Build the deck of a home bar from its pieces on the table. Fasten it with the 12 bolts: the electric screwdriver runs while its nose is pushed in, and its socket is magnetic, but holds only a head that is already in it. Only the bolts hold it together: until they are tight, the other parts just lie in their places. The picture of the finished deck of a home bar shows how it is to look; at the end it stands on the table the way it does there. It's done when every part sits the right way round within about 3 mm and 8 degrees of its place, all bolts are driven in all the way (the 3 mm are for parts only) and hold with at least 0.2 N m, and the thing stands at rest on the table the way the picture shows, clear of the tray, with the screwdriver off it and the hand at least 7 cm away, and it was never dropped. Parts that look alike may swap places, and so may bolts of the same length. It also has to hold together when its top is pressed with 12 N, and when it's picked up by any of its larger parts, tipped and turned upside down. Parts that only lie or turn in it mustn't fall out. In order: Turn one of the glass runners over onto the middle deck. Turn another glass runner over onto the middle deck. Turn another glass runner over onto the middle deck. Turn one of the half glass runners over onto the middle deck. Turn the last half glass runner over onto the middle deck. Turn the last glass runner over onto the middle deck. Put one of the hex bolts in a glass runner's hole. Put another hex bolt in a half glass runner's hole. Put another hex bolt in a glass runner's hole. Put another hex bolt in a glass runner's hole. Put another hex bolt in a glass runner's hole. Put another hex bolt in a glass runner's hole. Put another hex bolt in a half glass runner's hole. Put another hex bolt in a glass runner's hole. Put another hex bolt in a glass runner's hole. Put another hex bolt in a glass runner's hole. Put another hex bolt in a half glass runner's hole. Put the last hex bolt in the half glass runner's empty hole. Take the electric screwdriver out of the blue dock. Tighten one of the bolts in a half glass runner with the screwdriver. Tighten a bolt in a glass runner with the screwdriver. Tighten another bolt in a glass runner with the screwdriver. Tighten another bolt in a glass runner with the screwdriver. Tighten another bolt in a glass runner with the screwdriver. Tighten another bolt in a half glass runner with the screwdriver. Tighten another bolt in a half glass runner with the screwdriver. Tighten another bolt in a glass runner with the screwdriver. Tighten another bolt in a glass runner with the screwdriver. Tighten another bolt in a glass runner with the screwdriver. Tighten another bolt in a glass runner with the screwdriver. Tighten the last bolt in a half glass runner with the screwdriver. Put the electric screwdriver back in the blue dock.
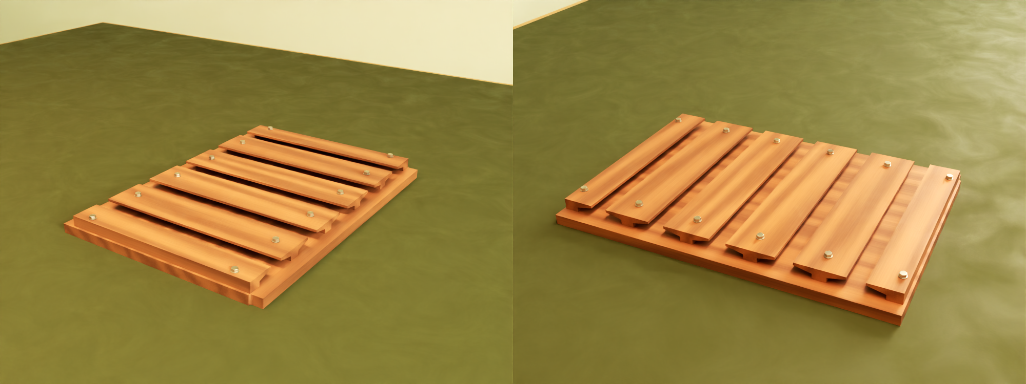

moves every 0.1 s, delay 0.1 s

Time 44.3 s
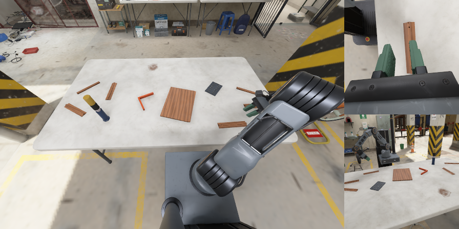C557 R603640336436576492486498599024e579556292

R496552507498503513500
R497550506498503512500
R499544505498503510500
R500536504499502507500
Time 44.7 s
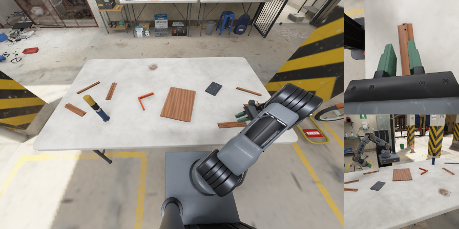C557 R601661339422562492490500599024e591572301

R499525503500501504500
R499518501
R499509501
R500503500500500500500
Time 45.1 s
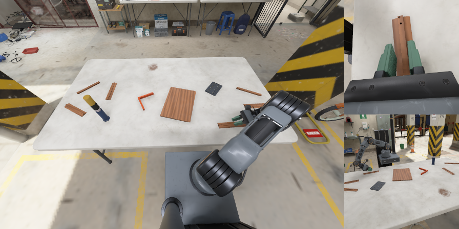C557 R601671340418557493491500600024e596583304

hold
hold
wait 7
R500501500
R500504501
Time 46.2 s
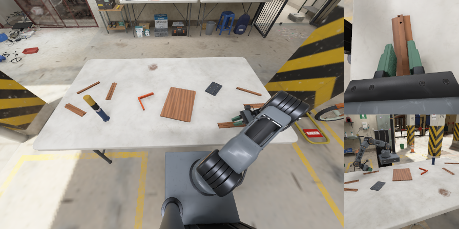C557 R601671340418557493491500600024e596584304

R500507501
R500507501
R500506500
R500504500
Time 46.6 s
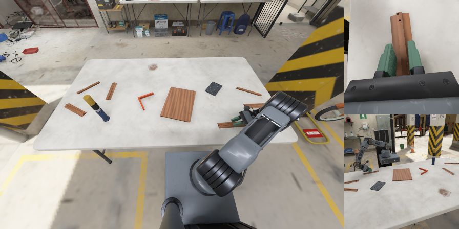C557 R601674340418557493491500600024e596586305

R500503500
hold
R499501500
R499501500500500500484
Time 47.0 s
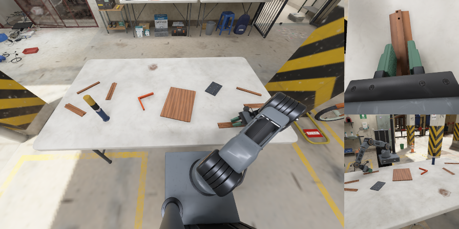C557 R601675340418557493491500600024e596586305

R500500500
hold
hold
hold
